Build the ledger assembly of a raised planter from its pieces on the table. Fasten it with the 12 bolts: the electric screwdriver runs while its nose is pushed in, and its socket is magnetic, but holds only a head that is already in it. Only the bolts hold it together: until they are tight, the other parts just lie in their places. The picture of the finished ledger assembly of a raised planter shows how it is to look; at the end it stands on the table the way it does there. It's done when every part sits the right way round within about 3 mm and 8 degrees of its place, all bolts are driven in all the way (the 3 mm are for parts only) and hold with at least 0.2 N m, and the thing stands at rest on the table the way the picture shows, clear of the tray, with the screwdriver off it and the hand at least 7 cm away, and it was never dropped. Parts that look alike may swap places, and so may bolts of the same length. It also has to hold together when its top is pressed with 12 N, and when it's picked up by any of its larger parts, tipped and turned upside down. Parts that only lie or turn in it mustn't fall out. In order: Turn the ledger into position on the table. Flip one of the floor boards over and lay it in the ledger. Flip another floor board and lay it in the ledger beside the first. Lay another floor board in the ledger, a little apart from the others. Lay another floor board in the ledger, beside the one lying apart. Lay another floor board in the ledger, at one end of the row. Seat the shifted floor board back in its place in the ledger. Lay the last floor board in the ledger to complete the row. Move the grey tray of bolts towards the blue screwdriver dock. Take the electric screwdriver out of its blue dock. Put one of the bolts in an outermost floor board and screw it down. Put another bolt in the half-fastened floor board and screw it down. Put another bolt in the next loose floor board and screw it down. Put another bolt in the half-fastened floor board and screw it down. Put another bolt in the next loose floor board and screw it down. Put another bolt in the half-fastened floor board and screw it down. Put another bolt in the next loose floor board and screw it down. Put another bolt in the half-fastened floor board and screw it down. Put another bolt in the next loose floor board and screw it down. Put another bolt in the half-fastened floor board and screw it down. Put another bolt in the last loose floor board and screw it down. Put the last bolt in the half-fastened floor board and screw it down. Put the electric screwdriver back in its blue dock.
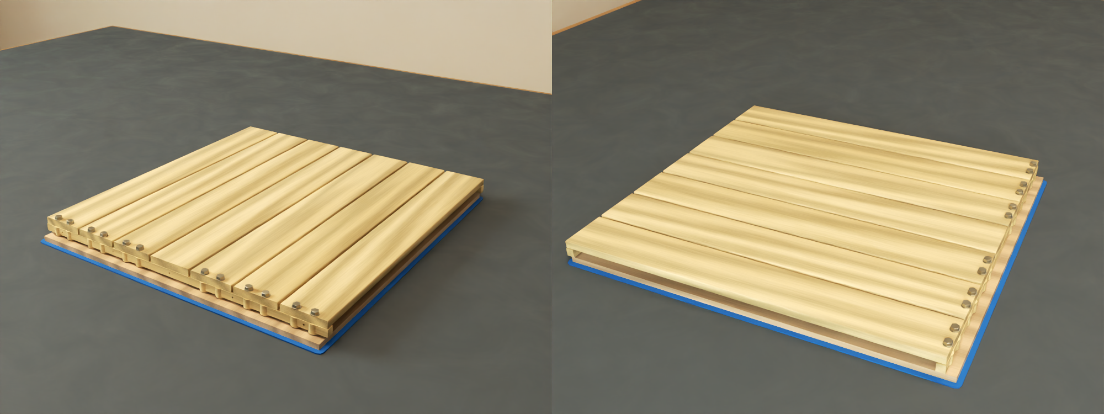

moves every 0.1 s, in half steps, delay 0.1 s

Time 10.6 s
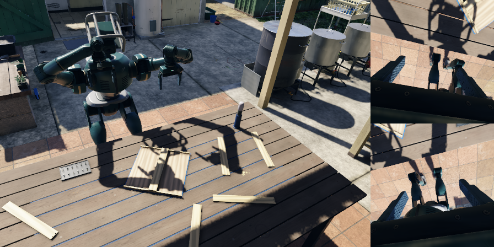C537 R402684568500600500413500451110e337664552 L490698595500600500413500450110e512677658

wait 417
B504502500
B515506500
B530511500
B543516500
B551520500
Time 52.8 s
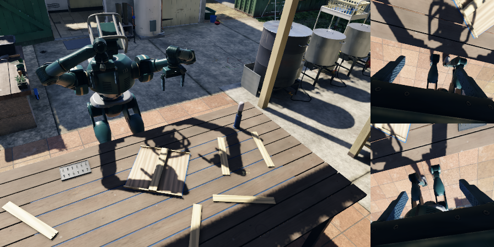C537 R408684563500600499413500451110e342664548 L496698590501600500413500450110e516677654

B555521500
B553521500
B546518500
B535514500
B520507500
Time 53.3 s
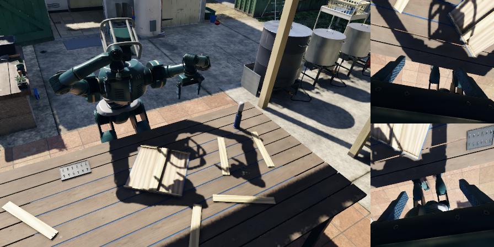C537 R431684545500600500413500451110e364664530 L518698572500600500413500450110e538677636

hold
hold
hold
hold
hold
